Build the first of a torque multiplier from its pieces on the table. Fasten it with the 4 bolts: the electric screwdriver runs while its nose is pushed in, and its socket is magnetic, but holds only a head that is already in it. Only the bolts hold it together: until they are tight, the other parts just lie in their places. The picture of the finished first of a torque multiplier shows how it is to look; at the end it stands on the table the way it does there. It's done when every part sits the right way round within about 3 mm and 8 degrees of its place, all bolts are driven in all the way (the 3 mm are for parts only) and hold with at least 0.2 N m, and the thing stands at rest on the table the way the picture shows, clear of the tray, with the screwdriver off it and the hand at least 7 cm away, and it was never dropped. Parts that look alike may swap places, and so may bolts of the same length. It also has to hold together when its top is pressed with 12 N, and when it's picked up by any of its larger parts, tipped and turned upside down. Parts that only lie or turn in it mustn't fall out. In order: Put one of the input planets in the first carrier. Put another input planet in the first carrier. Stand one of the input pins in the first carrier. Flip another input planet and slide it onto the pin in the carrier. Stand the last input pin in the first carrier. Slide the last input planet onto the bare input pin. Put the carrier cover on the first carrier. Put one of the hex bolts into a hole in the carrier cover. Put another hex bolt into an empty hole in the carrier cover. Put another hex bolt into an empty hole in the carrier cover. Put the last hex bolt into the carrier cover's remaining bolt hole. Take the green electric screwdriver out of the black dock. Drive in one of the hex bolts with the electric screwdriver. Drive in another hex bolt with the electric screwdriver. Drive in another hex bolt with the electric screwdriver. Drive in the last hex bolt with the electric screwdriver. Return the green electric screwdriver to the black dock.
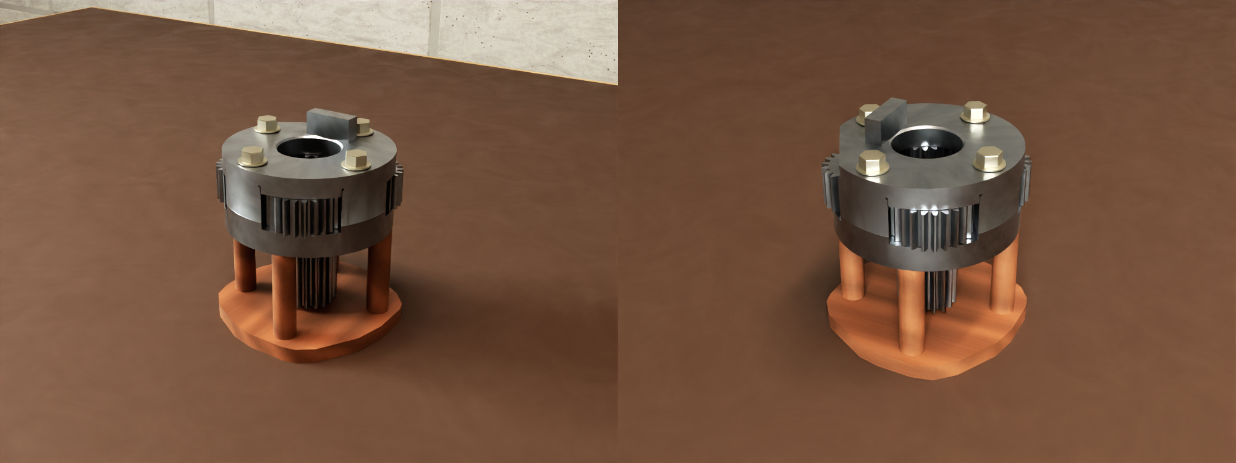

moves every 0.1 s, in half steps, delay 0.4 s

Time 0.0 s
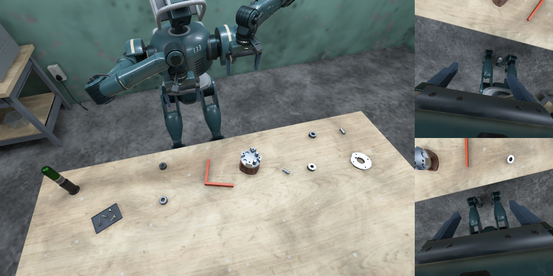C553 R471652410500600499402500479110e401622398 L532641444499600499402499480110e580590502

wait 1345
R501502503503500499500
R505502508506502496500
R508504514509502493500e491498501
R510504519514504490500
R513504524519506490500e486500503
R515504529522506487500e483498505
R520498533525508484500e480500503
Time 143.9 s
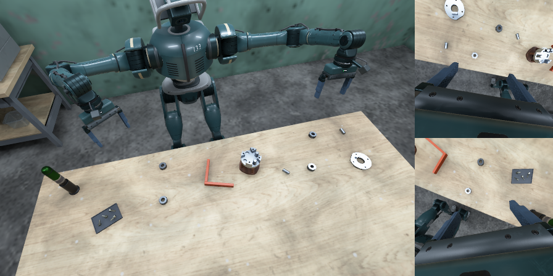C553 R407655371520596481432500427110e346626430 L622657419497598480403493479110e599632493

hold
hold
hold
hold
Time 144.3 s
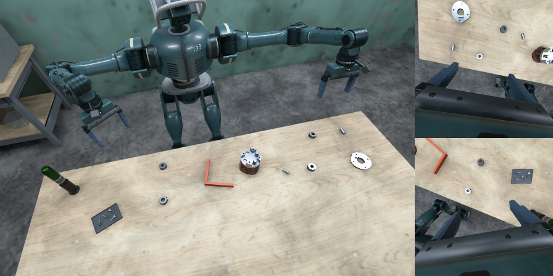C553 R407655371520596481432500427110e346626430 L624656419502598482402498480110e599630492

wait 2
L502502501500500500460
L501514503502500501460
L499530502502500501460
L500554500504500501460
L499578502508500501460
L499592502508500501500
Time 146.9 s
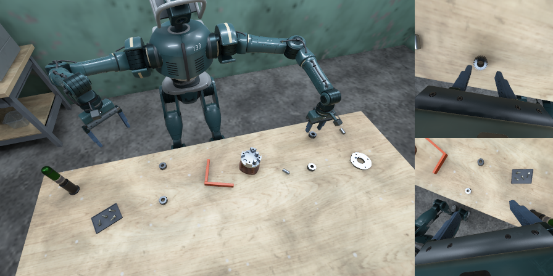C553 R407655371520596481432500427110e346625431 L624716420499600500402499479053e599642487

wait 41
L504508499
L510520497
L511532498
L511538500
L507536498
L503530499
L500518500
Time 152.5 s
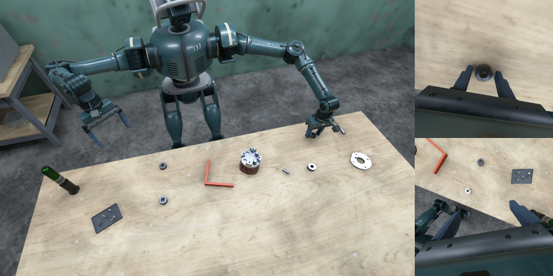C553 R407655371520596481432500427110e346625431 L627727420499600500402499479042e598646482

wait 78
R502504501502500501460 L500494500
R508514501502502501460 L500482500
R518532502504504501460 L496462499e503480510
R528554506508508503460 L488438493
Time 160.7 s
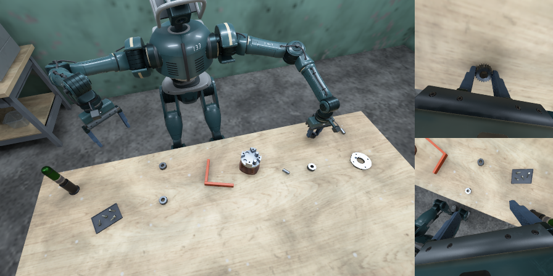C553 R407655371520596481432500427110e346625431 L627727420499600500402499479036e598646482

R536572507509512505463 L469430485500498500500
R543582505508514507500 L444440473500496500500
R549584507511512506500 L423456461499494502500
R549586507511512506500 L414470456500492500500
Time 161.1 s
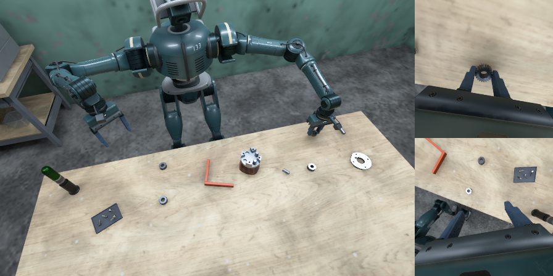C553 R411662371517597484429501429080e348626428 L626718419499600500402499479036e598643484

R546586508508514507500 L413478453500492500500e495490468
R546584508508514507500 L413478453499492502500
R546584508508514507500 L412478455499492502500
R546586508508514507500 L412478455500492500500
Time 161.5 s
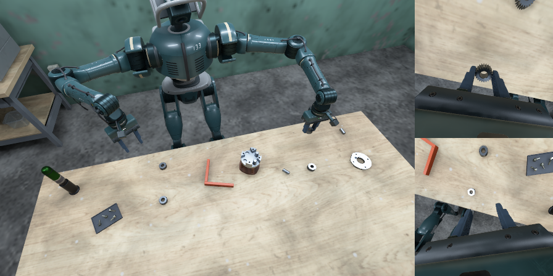C553 R421681373511599490422502437052e354629420 L610708411499600500403499475036e598640483

R542584507508512507500e550522463 L412478455500492500500e484488451
R534580506506510507500 L412478455500494500500
R523564506503506503500 L413478458500494500500
R511546504 L411480457499492502500
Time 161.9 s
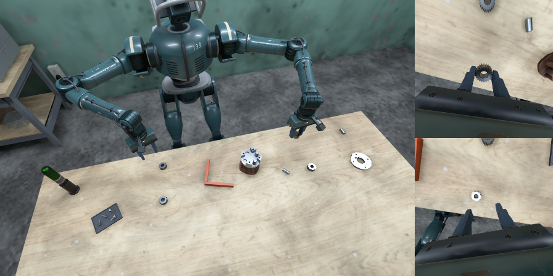C553 R432700375504600496416501446052e364633410 L591703401499600500405499469036e596639475

R502526501 L410482456499492502500e468486441
R500510500e503502499 L410482456500492500500
L417482459500494500500e464492442
L425496462499494502500
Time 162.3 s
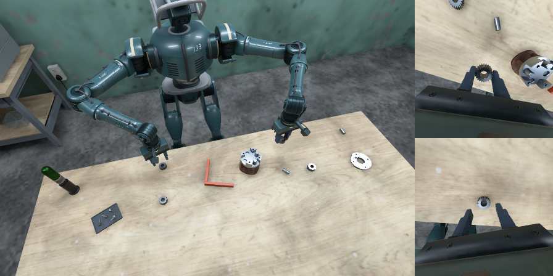C553 R437714376500600499413500450052e372638405 L571698391499600499407499463036e591637463

R500502500 L444516473
L471522485500498500500
L493520495
hold
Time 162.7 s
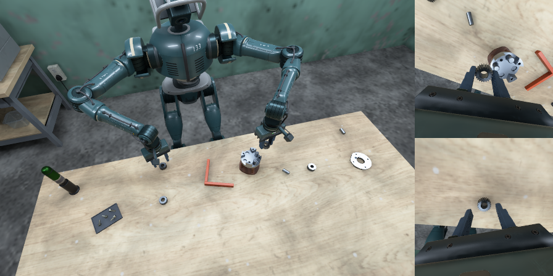C553 R437716376501600499413500450052e372638405 L552696382499600500409499458036e583635450

R500500500 L502502501
hold
hold
hold
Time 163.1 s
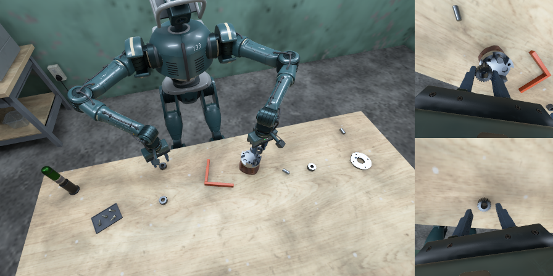C553 R437716376501600499413500450052e372638405 L548700380499600500410499457036e581636447

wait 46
L497504501
L495508502
L495510502502502501500
L497512501
L499512502
L500512500
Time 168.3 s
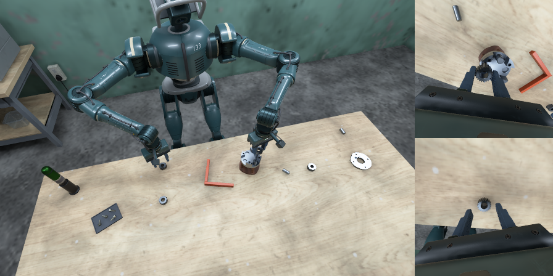C553 R437716376501600499413500450052e372638405 L548700380499600500410499457036e581637447

L500510500
L500510500
L500510500
L500512500
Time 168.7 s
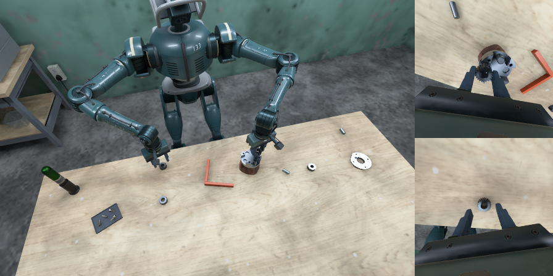C553 R437716376501600499413500450052e372638405 L548703381498600500409499458036e581638447

L500512500
L500510500
L500510500
L500510500
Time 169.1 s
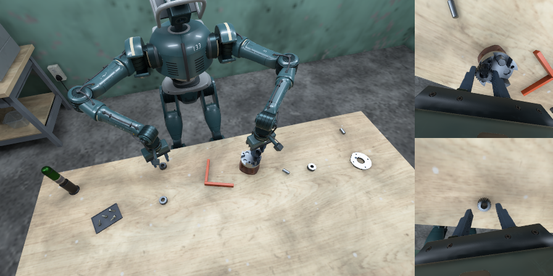C553 R437716376501600499413500450052e372638405 L548706380498600500409499458036e580639447

L500510500e499498497
L500510500
L500506500
hold
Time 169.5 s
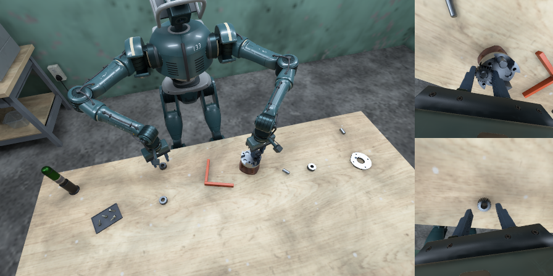C553 R437716376501600499413500450052e372638405 L548708380498600500409499458036e580641446

hold
hold
hold
L500504500500500500514
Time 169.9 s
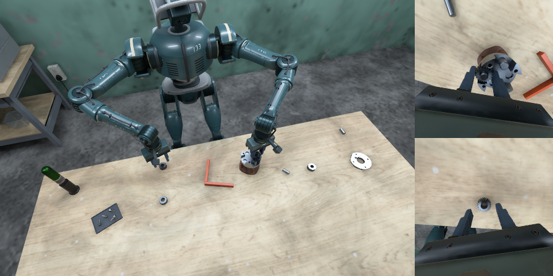C553 R437716376501600499413500450052e372638405 L548709380498600500409499458036e580640446

L500502500500500500506
L500500500
hold
hold
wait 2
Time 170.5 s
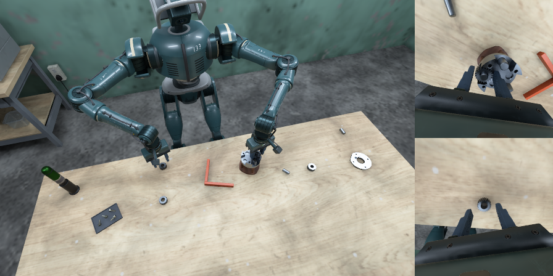C553 R437716376501600499413500450052e372638405 L548709380498600500409499458042e580640446

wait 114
L500498500
R499510502 L500488500
R498522506 L500476500
R498534506 L500458500
R497540503502502501500 L501442498
R497534501 L501448498
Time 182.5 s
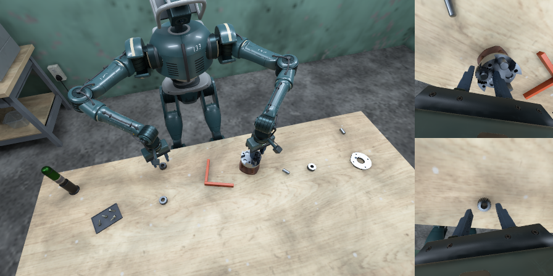C553 R437717376501600499413500450052e372639405 L548708380498600500409499458042e580640446

R500526500500500500500 L500466500
R500514500 L500484500
L500494500
hold
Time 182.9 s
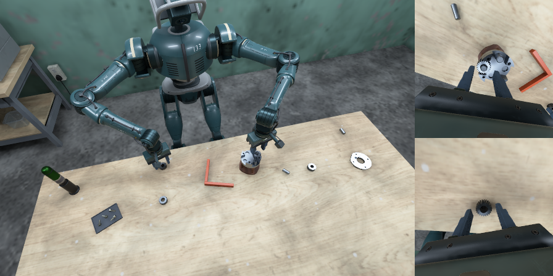C553 R437724377500600500413500451052e373643405 L548698380498600500409499458042e581636447

R500500500500500500460 L500500500
R500500500500500500460
R500500500500500500460
R500500500500500500461
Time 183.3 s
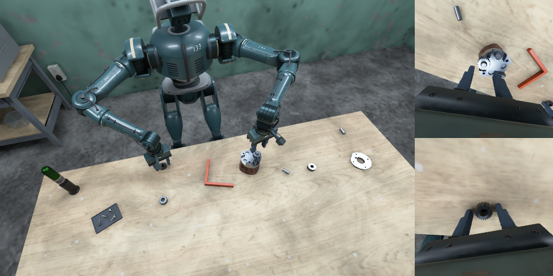C553 R437726377500600500413500451052e373643405 L548695380498600500409499458042e581635447

hold
hold
hold
hold
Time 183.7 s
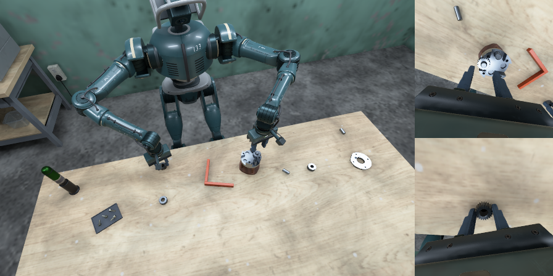C553 R437726377500600500413500451035e373643405 L548696380498600500409499458042e581635447

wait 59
R500498500 L503500503500500500490
R500488500 L511500510
R502470501500498500500 L522500521500502500500e517492523
R508444503500494500500e497474501 L539498540500506500500
R518430504500486500500 L554498556500506500500e542500560
R536430507500472500500e518466492 L563502566500506500500
R549442512500462500500 L570506570500508500500e543512580
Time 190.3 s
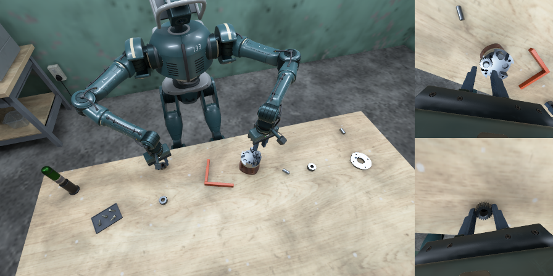C553 R437723377500600500413500450035e372642405 L550696383498600500409499459032e583634450

R555450512500456500500e538476482 L570500570500508500500
R557464514500454500500 L567504572500508500500
R556474516500454500500 L569508572500508500500
R559468513500454500500 L570504570500508500500
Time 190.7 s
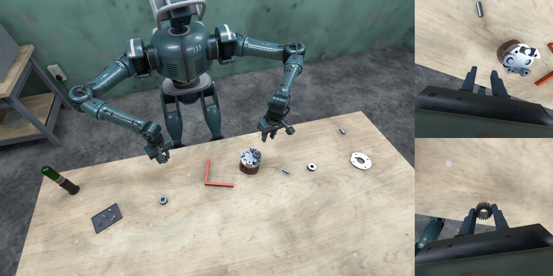C553 R444708378501600500424500434035e376635403 L564696397499600500407499464032e593635466

R557470514500454500500 L567506572500508500500
R557472512501454498500 L568512570500506500500
R557472512500454500500 L568518570501506498500
R559472513498454499500e552482491 L568522570503508499500
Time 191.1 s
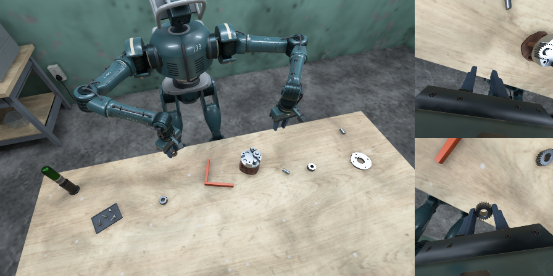C553 R457701381500600500453500412035e385633400 L579697413498600499405498470032e598637485

R558472515498454499500 L567526567502508501500
R557470514500454500500 L563528566500508500500
R557470514500454500500 L558528562500506500500
R555472514500454500500 L551526553500506500500
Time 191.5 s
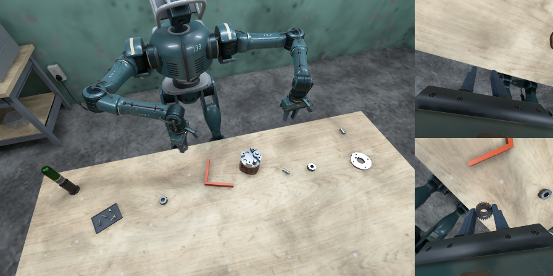C553 R470695384501600500487500401035e396630397 L595700429499600499403499475032e599640503

R550474514501458498500 L536520536
R541478511501466498500 L520510520
R528484506500476500500 L508504507
R518492504500486500500
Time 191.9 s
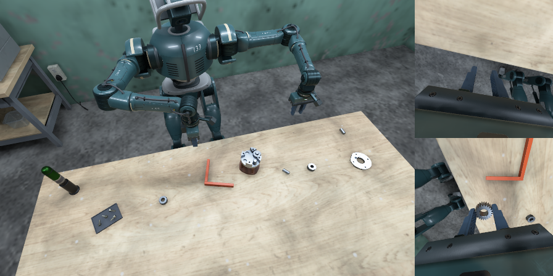C553 R483688388501600500523500403035e408628396 L608706442498600499402498481032e597641515

R508496501
hold
L500500500500502500500
hold
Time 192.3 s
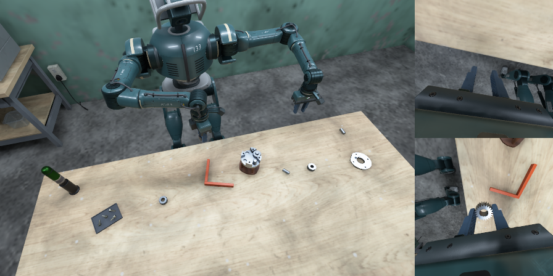C553 R489685389501600501541500409035e414627396 L610708445498600499402498481032e597641517

hold
hold
B501502500
B503505500
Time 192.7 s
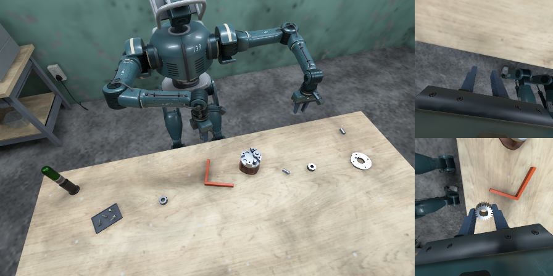C553 R490685389501600501542500409035e415627396 L610708445498600499402498482032e597641517

R502500501 B507511500
B511517500
B513521500
B516525500
B518529500
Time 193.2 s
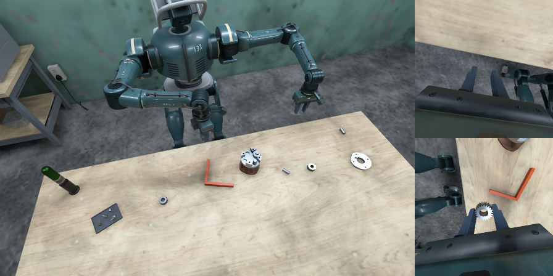C553 R492685388501600501542500409035e417627396 L613708444499600499402498482032e600641516

B520532500
B521534500
B522535500
B522535500
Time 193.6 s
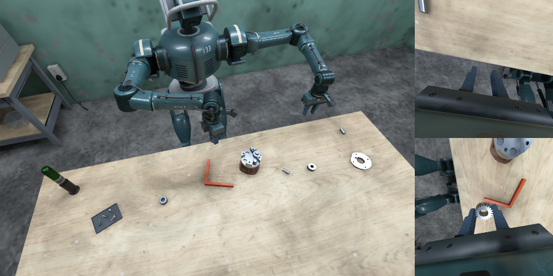C553 R504685384501600501542500409035e429627391 L625708439499600499402498482032e612641511

B521534500
B520533500
B519531500
B518528500
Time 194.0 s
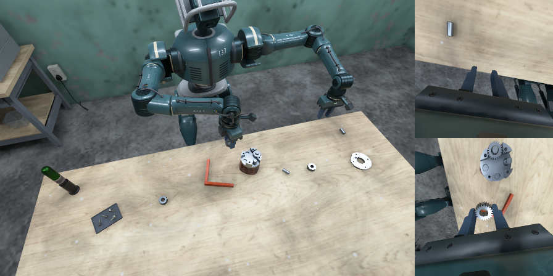C553 R522685378501600501542500409035e447627385 L643708433498600499402498482032e629641505

B515524500
B512520500
B509515500
B506509500
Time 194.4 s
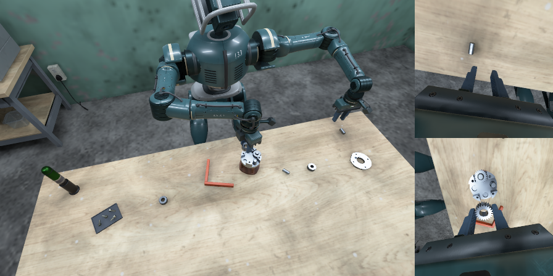C553 R537685372501600501542500409035e462627379 L658708428498600499402498482032e645641500

B503504500
hold
hold
hold
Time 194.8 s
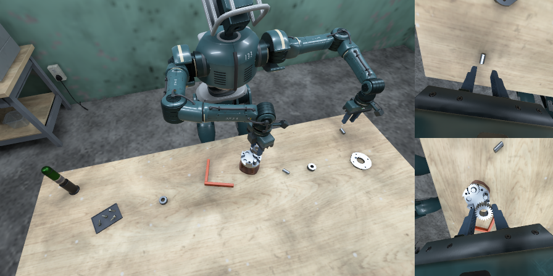C553 R545685370501600501542500409035e470627377 L666708425498600499402498482032e652641497

hold
hold
hold
hold
hold
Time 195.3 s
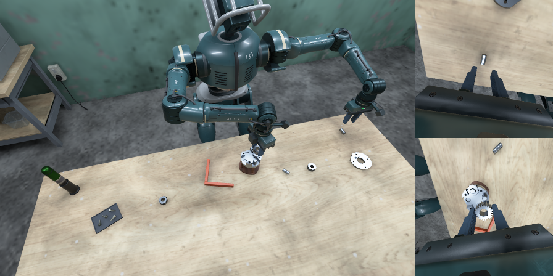C553 R545685370501600501542500409035e470627377 L666708425498600499402498482032e653641497

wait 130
R500506500 L500504500
R500518500 L501510498
R500536500 L501520498
R500556500500498500500 L501532498
R500562500 L501536498
R502548501 L500528500
R502528501 L500516500
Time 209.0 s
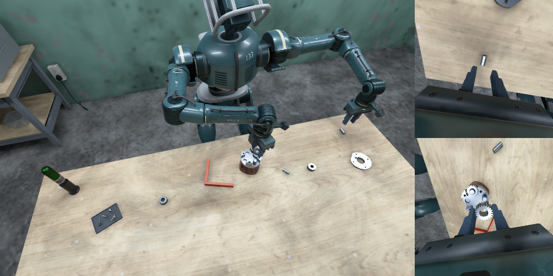C553 R545689370501600501542500409035e470630376 L666710425498600500402498482032e653641496

R500510500
hold
hold
hold
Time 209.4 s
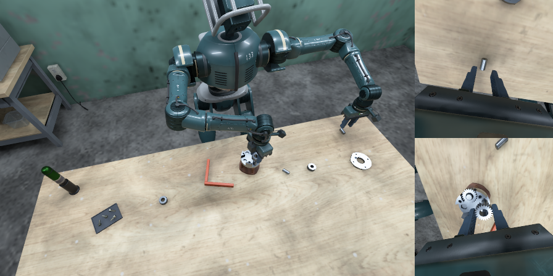C553 R546700370501600501542500409035e471635376 L666717424498600499402498482032e653641495

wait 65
R500502500
R501506498
R499510497499500502500
R499510497
R500510500
